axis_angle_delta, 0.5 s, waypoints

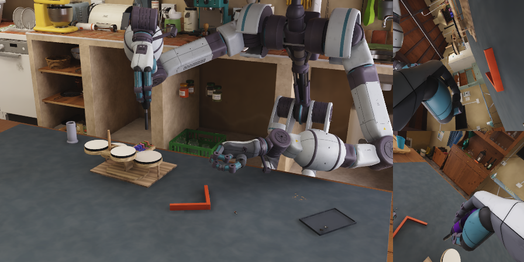R 814 -293 1112, 0 1 -100, 94 34 0, 25, tips 22 36 153, 33 80 154, 9 82 154. L 774 -44 887, 99 0 -14, -3 98 -20, 0, tips 24 -51 132, 28 -65 135, 9 -54 84. Base. Camera 2017 472 1547, -84 -41 -37, -44 90 0

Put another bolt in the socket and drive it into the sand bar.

right position: 0.1 -0.9 0.0; rotation: -0.88 -0.42 -0.21 0.2; gripper: 1.0; thumb: 0.2 2.7 -0.9; index: -0.1 -1.0 -0.3; middle: 0.0 -1.6 -0.7
left position: 0.0 0.0 0.0; gripper: 0.0; thumb: 0.0 -0.1 0.0; index: 0.0 0.1 0.0; middle: 0.0 0.0 0.1
base: 0.0 0.0 0.0
